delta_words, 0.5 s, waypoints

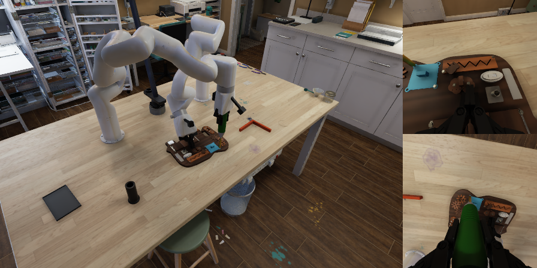R 114 620 882, 1 100 0, -65 0 -76, 37. L -34 787 886, 37 64 -67, -87 0 -49, 0. Camera 826, 2 63 78, 100 -2 0

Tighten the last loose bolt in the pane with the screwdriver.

R left 1 down 7 tipaway 0 close 36 L down 11 tipaway 1
